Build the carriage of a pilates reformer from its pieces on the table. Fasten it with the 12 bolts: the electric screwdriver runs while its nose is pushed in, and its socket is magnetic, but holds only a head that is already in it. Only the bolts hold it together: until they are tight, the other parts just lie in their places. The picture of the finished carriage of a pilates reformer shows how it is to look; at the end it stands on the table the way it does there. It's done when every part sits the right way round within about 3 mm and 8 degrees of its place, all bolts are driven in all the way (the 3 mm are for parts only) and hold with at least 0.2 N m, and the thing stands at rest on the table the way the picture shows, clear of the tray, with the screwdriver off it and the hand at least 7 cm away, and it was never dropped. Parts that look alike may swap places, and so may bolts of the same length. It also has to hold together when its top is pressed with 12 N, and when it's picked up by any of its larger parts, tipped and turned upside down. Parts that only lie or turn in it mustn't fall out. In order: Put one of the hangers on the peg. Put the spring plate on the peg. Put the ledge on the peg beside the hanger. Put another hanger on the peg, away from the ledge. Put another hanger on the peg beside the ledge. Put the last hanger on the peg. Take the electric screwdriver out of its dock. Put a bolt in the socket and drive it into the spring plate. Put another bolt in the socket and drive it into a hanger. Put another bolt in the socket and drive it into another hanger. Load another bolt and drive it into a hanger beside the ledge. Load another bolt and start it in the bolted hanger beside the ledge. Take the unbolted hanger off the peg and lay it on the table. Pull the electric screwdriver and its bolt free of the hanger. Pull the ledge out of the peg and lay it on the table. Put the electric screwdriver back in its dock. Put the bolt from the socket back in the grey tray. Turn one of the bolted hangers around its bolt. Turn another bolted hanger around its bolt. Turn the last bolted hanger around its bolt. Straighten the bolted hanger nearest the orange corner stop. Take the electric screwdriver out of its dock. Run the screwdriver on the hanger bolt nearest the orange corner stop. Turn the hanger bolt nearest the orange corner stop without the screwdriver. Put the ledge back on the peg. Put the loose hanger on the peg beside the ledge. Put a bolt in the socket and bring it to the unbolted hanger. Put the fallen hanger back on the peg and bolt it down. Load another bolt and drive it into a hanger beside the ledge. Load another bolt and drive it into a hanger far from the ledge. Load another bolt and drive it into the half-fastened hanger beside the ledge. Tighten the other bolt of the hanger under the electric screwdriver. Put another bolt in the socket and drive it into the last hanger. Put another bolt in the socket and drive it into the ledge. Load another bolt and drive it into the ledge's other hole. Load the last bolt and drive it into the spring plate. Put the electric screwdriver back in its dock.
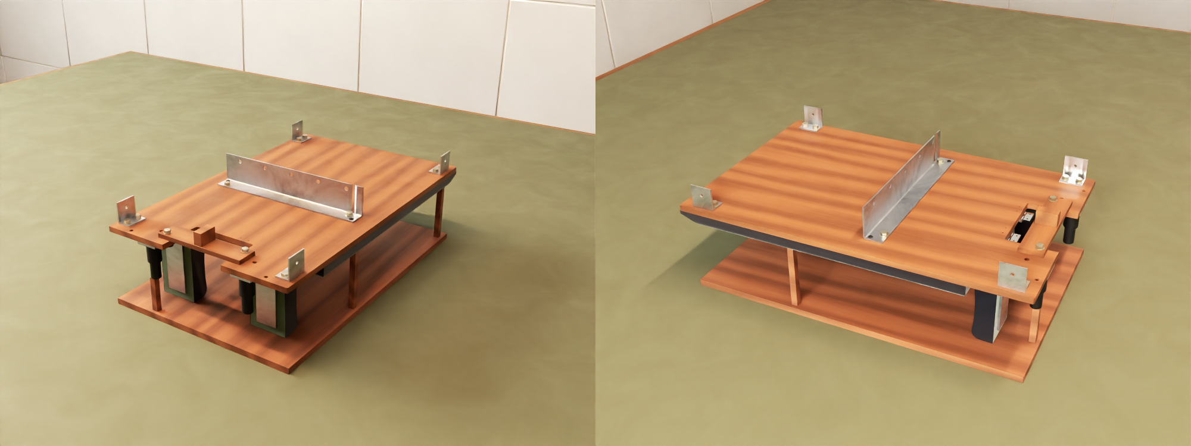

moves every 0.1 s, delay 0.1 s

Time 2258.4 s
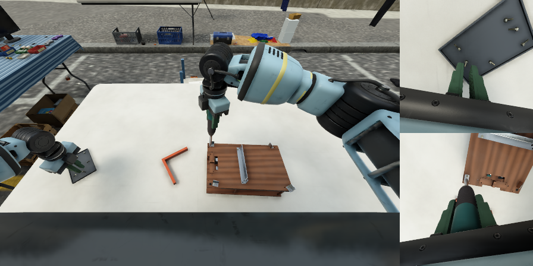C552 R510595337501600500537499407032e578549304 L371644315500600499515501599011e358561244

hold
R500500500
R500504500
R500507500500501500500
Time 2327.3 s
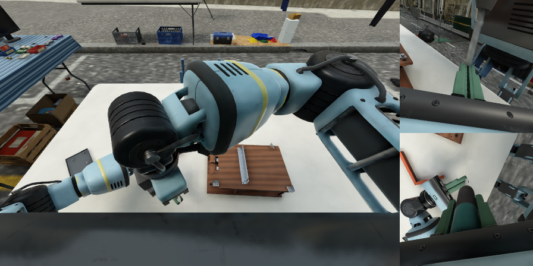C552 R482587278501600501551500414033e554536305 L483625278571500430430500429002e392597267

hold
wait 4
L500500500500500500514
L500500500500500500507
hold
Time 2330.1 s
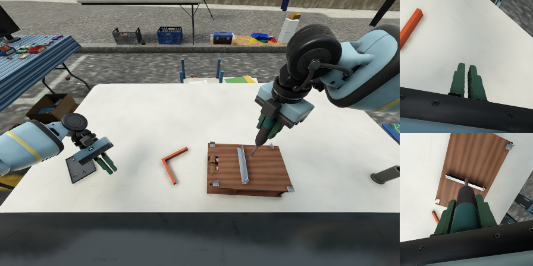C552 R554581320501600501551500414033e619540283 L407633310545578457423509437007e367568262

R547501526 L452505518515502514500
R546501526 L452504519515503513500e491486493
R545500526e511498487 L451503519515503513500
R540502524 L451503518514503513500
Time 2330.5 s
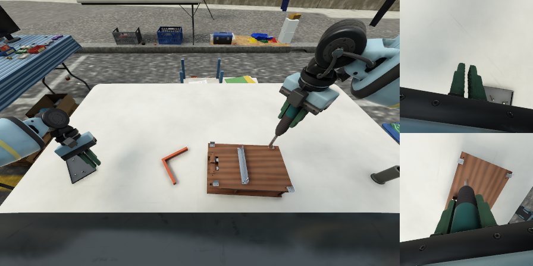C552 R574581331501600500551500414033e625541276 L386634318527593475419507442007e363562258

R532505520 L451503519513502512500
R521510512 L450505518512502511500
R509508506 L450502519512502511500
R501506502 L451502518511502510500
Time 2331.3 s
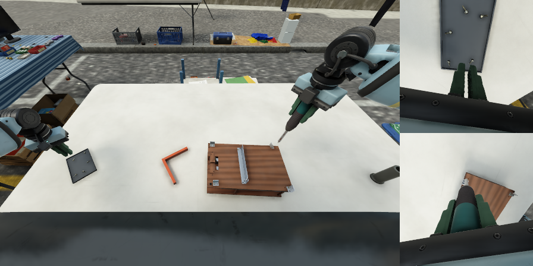C552 R582586336501600501551500414033e627542275 L350641332502600500415501447007e364563259

L495513502
L500507501
L500504500
L500503500
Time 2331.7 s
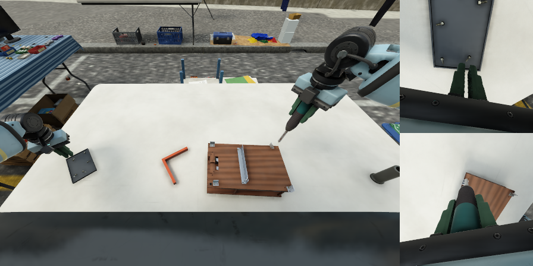C552 R582586336501600501551500414033e627542275 L349644332501600500415501447007e365565260

hold
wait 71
R499499500
R494499500
R489499500
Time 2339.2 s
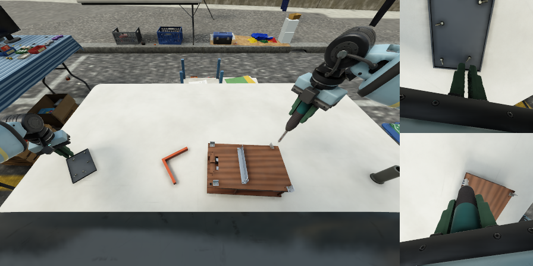C552 R581586336501600501550500414033e627543275 L349644332501600500415501447007e365565260

R486499501 L500500500
R485499501
R488500500
R492499500
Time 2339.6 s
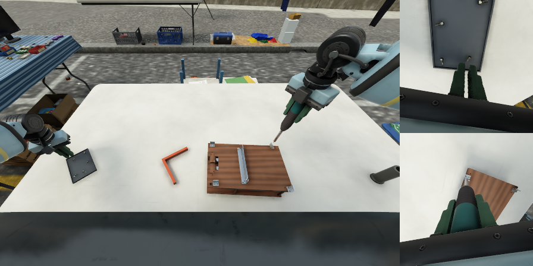C552 R576586336501600501551500414033e624543278 L349644332501600500415501447007e365565260

R496499500
hold
R500499500
hold
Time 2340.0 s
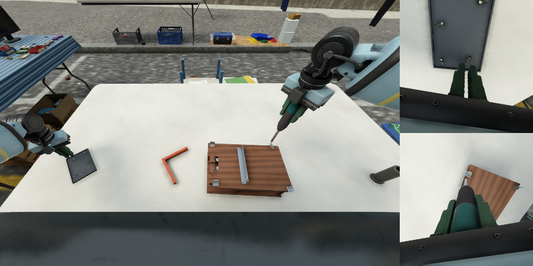C552 R574587336501600501551500414033e624543279 L349644332501600500415501447007e365565260

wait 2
R500500500
R500502500
R500504500
R500505500
R500505500
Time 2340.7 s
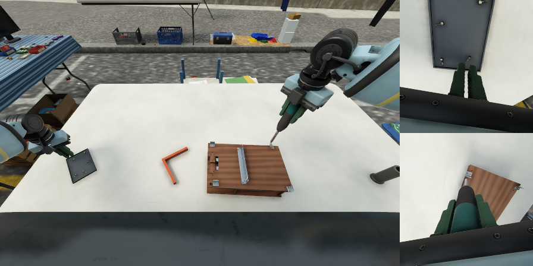C552 R574588336501600501551500414033e624544278 L349644332501600500415501447007e365565260

R500505500
R500504500
R500504500
R500504500
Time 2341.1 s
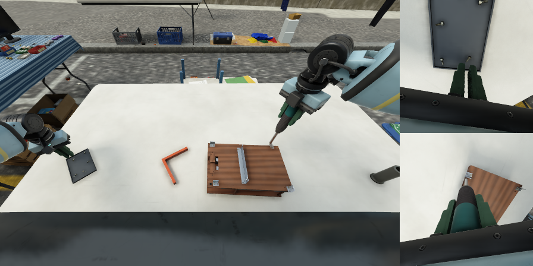C552 R574591337501600501551500414033e624545278 L349644332501600500415501447007e365565260

R500504499
R500502500
R502500502
R503499504
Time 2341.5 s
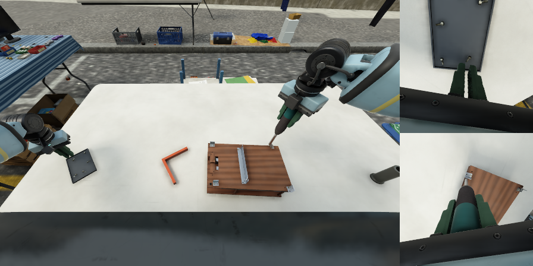C552 R575592337501600501551500414033e624545278 L349644332501600500415501447007e365565260

R504499503
R503499502
R504499502
R504499502
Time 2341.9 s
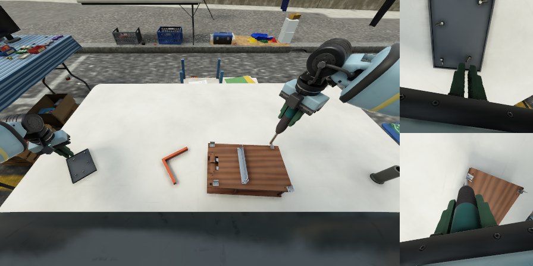C552 R576592338501600501551500414033e624545278 L349644332501600500415501447007e365565260

R505499501
R505498500
R504498500
R504499500
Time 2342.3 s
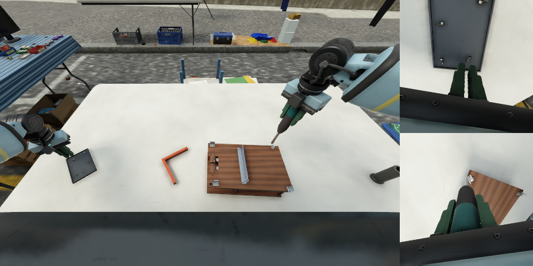C552 R578592338501600501550500414033e625545277 L349644332501600500415501447007e365565260

R504499499
R504499498
R504499498
R504499498
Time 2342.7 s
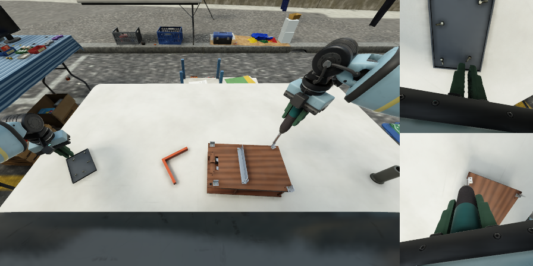C552 R580592338501600501551500414033e626545276 L349644332501600500415501447007e365565260

R504499497
R503499497
hold
R500498500
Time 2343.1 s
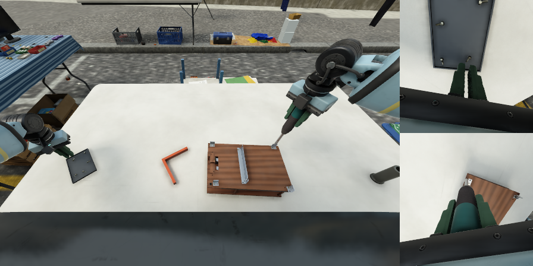C552 R581592337501600501551500414033e627545275 L349644332501600500415501447007e365565260

R499497501
R499496502
hold
hold
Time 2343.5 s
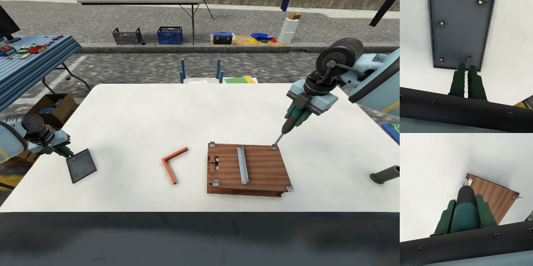C552 R581592337501600501551500414033e626545276 L349644332501600500415501447007e365565260

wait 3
R500498500
R500496500
R500494500
R500490499
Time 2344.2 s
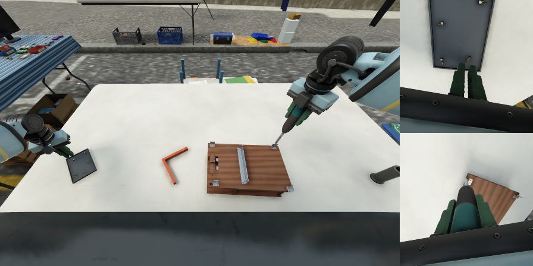C552 R581590337501600501551500414033e626545276 L349644332501600500415501447007e365565260

R500488498
R501489494e503493497
R502492491
R502496492
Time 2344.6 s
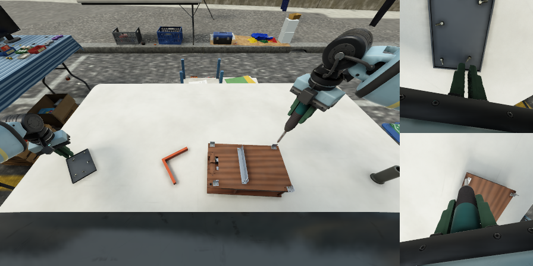C552 R582586335501600501551500414033e627542274 L349644332501600500415501447007e365565260

R501497495
R500499498499500500500
hold
hold
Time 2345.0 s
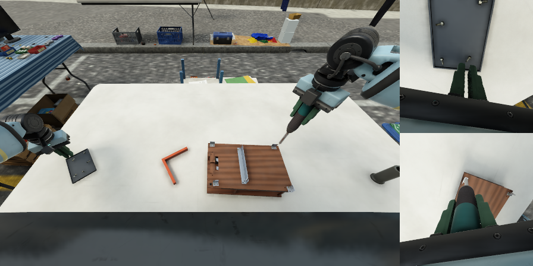C552 R582586334501600500550499414033e628542274 L349644332501600500415501447007e365565260

hold
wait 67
R500499499
R499501497
R498502496
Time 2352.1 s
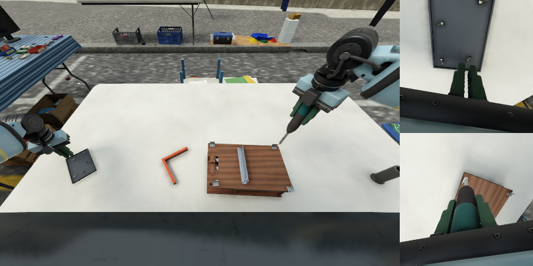C552 R582587333501600500551500414033e628542273 L349644332501600500415501447007e365565260

R498503496
R499502496
R499502496
R499503496
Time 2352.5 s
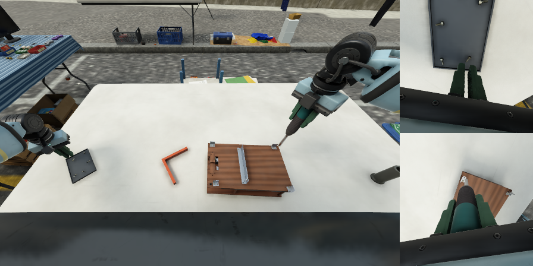C552 R581588331501600500551500414033e629543272 L349644332501600500415501447007e365565260

R499504496
R499504496
R500503497
R500504499
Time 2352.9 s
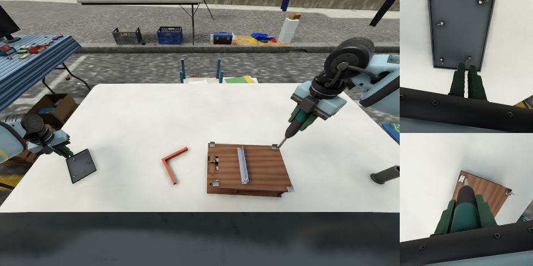C552 R581590330501600500551500414033e629544271 L349644332501600500415501447007e365565260

R500504500
R500503500
R500501500
R500501500
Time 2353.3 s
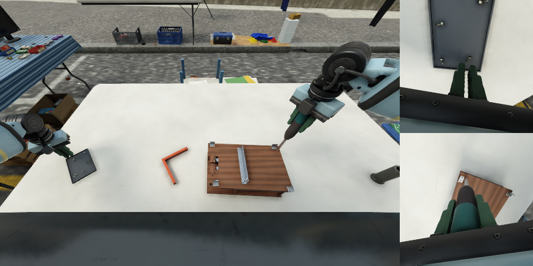C552 R581592330501600500550500414033e629544271 L349644332501600500415501447007e365565260

R499501500
R499501500
R500501500
R500501500
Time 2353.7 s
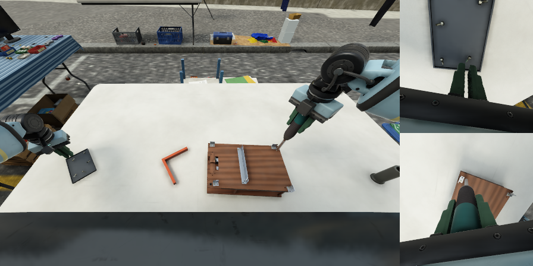C552 R581593330501600500551500414033e629545271 L349644332501600500415501447007e365565260

R500501499
R500499500
R500499500
hold
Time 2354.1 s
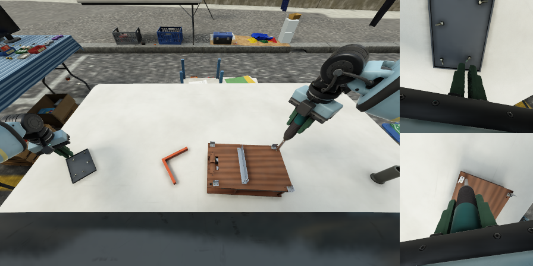C552 R581593330501600500550500414033e629545271 L349644332501600500415501447007e365565260

hold
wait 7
R500497499
R500494499
R500489500
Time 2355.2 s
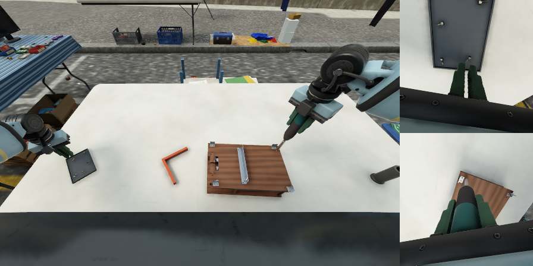C552 R581592330501600500551499414033e629544271 L349644332501600500415501447007e365565260

R500486501
R501486505
R502488508
R502492508
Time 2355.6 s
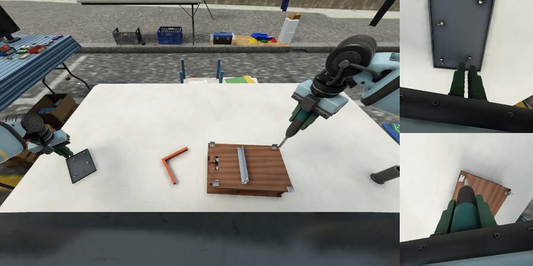C552 R581587332501600500550500414033e629543273 L349644332501600500415501447007e365565260

R502496506
hold
hold
hold
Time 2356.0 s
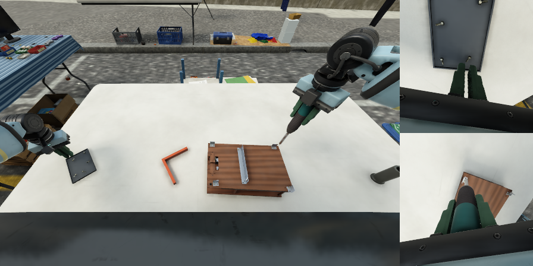C552 R582586333501600500550500414033e628543273 L349644332501600500415501447007e365565260

hold
hold
hold
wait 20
R498501499
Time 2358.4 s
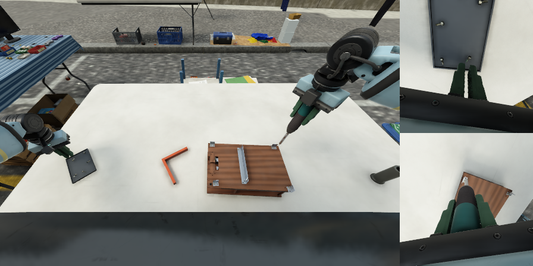C552 R582586333501600500550500414033e628543273 L349644332501600500415501447007e365565260

R497503499
R497504499
R499504500
R500505500
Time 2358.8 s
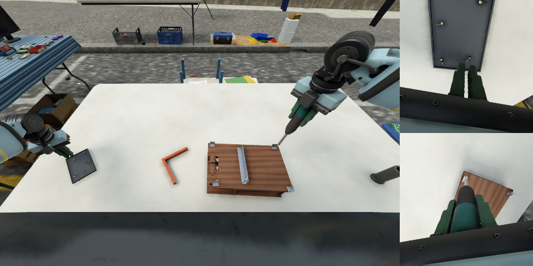C552 R581588333501600500551499414033e628543273 L349644332501600500415501447007e365565260

R500505501
R500504501
R500503501
R500503501
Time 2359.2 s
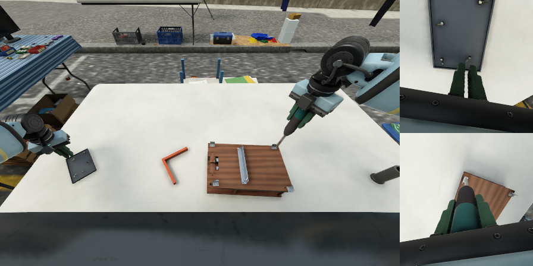C552 R581591334501600500550500414033e628544274 L349644332501600500415501447007e365565260

R500502501
R500501500
R500501499
R500501499
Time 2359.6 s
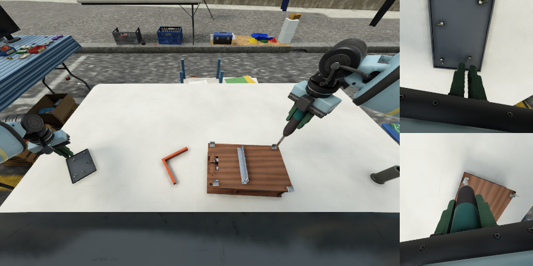C552 R581592334501600500551500414033e628545273 L349644332501600500415501447007e365565260

R500501500
R500501500
R500502500
R500502500
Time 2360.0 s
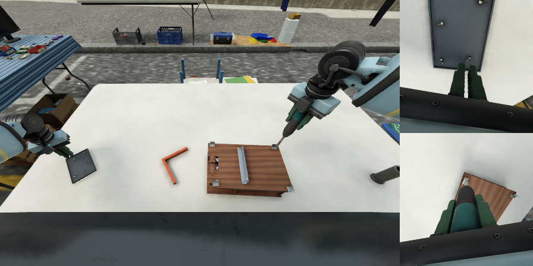C552 R581593334501600500551499414033e628545273 L349644332501600500415501447007e365565260

R500501500
R500501500
R500501500
R500501500
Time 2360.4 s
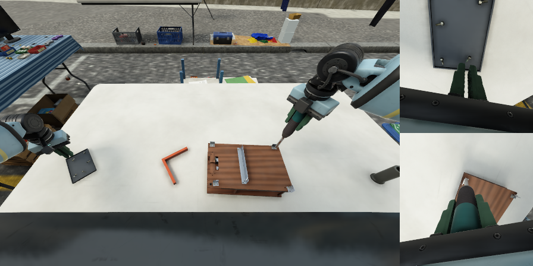C552 R581594334501600500551499414033e628546273 L349644332501600500415501447007e365565260

R500501500
R500501500
R500499500
hold
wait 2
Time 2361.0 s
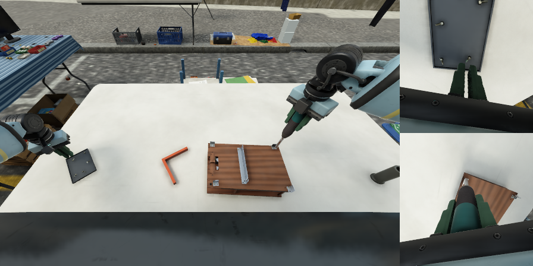C552 R581594334501600500551500414033e628546273 L349644332501600500415501447007e365565260

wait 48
R500500499
R500507500
R500513500
hold
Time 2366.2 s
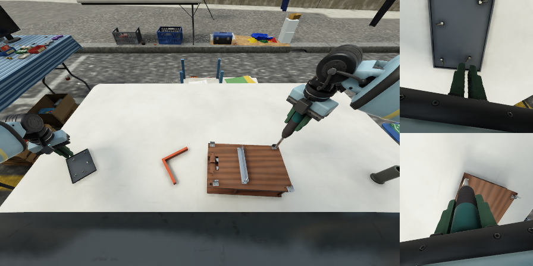C552 R581595334501600500550500414033e628546273 L349644332501600500415501447007e365565260

R500508500
R500507500499501500500
R500506500
hold
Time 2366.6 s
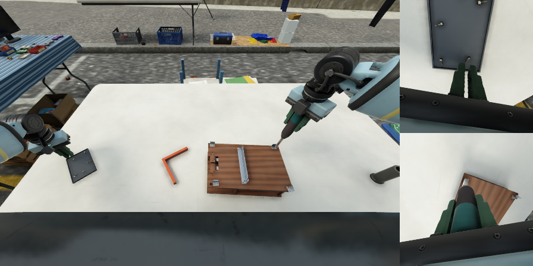C552 R581596334501600500550499413033e628546274 L350644332501600500415501447007e365565261

hold
hold
R501506500500501501500
hold
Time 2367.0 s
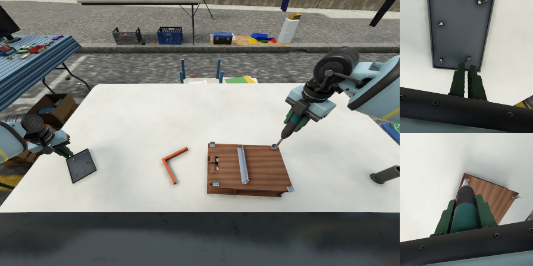C552 R581596334501600500550499413033e628546274 L349644332501600500415501447007e365565260

hold
hold
hold
hold
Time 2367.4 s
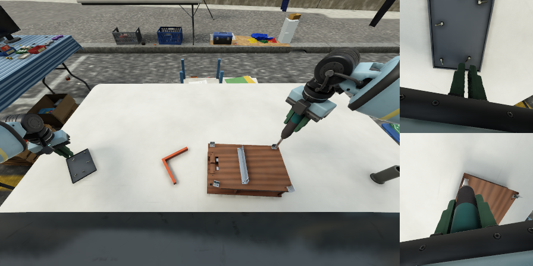C552 R581596334501600500549499413033e628546274 L349644332501600500415501447007e365565260

R500506500
R500506499500501500500
hold
hold
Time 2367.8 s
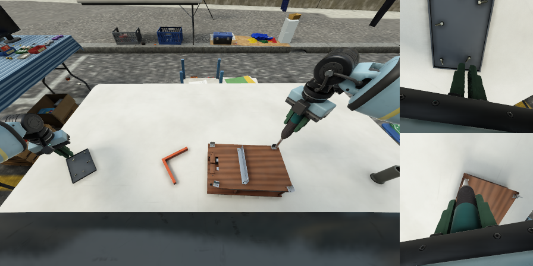C552 R581596334501600500548499412033e628547274 L349644332501600500415501447007e365565260

hold
R500506500
hold
R500506500
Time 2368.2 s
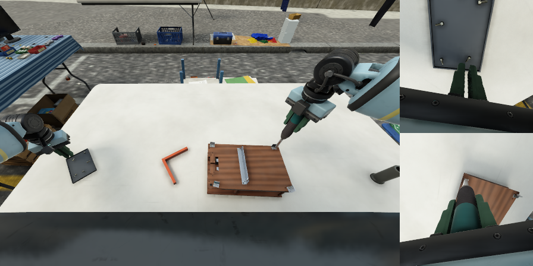C552 R581596334501600500548499412033e628547274 L349644332501600500415501447007e365565260

R501505500
R501503500500501500500
R501502500
R500500500
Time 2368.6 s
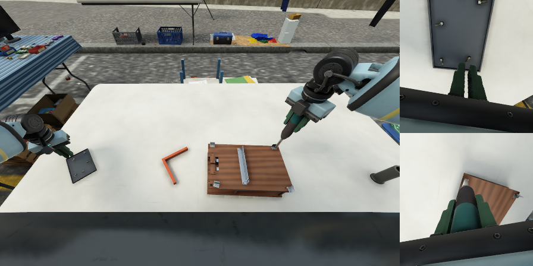C552 R581596334501600499548499412033e628547274 L349644332501600500415501447007e365565260

R500499500
hold
hold
hold
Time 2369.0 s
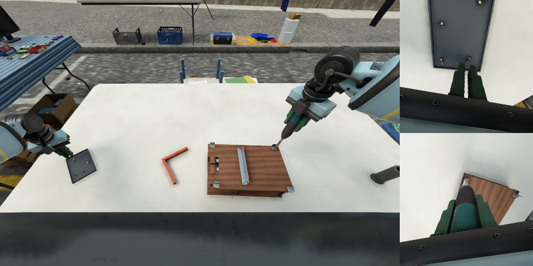C552 R581595334501600499548499412033e628546274 L349644332501600500415501447007e365565260

hold
Re495534500
hold
R501501500
